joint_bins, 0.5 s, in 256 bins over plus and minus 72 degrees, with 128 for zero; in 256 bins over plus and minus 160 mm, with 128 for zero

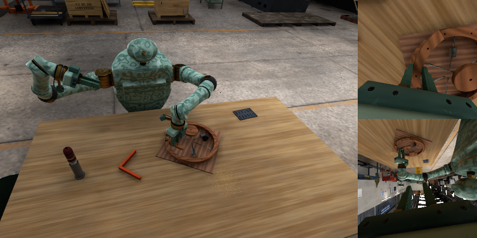R joints 110 64 -39 98 -71 104 109, 476 -239 1154, 7 91 -41, -99 0 -16, 28. L joints 128 20 -103 76 -102 102 -124, 630 95 858, -2 -5 -100, -57 82 -3, 23. Torso joints 120. Base. Camera 1281 -108 1631, -71 23 -66, 26 96 6

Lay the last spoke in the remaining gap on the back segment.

128 128 128 128 128 128 128 65 124 125 124 125 125 124 120 0 128 128 128 128
